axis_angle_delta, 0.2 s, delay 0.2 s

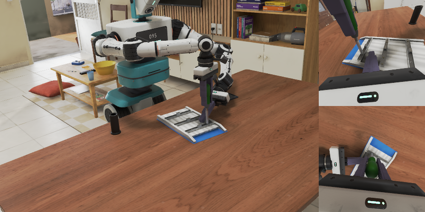R 570 -58 133, 1 0 -100, 21 -98 0, 35. L 528 -47 29, 19 -86 -47, -98 -21 -1, 0. Base. Camera 1553 -1097 722, -73 57 -39, 64 77 -7

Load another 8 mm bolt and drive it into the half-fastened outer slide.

right position: 0.0 0.0 -0.6; rotation: 0.68 -0.65 -0.35 0.1; gripper: 0.0
left position: -0.1 0.0 -0.4; rotation: 0.88 0.46 -0.11 0.5
base: 0.0 0.0 0.0
